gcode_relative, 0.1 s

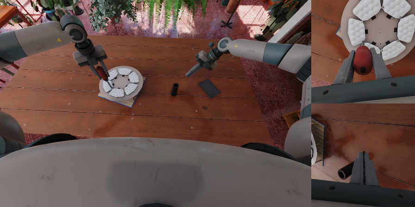R 633 -195 108, -6 55 -84, -10 -84 -54, 2. L 524 321 202, 0 0 -100, 49 -87 0, 36. Base. Camera 117 3 710, 43 2 -90, 5 -100 0

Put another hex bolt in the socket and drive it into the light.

T1 G91 G1 X3.1 Y17.9 Z2.4 A3.2 B-4.3 C4.8 S0.0
T2 G91 G1 X0.0 Y0.0 Z0.0 A0.0 B0.0 C0.0 S0.2
